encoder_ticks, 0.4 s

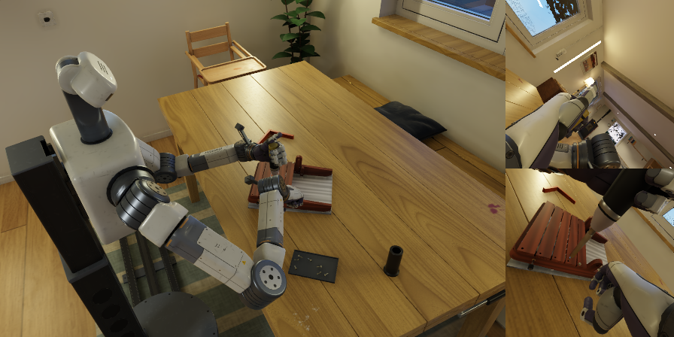R joints 39 46 -54 111 37 -65 34, 536 -163 69, 1 0 -100, 93 36 1, 6, tips 18 32 106, 18 62 107, 6 44 74, -10 40 66, -21 39 60. L joints 31 5 -33 79 128 -50 -6, 517 -118 282, -52 -82 24, -85 45 -28, 0, tips 68 -94 80, 22 -49 87, 5 -45 83, -11 -42 79, -29 -46 75. Torso joints 682. Base. Camera -34 -925 1037, 39 67 -63, 83 -55 -7
2488,2569,1435,3315,2468,1305,2439,6,18,32,106,18,62,107,6,44,74,-10,40,66,-21,39,60,2400,2109,1669,2951,3508,1479,1983,0,68,-94,80,22,-49,87,5,-45,83,-11,-42,79,-29,-46,75,682,0,0,2048

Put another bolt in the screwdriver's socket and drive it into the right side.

2488,2569,1435,3316,2468,1305,2439,6,18,32,106,19,62,107,6,44,74,-10,40,66,-21,39,60,2398,2105,1670,2942,3506,1473,1973,0,65,-95,80,22,-48,83,5,-44,78,-11,-42,76,-29,-45,74,682,0,0,2048
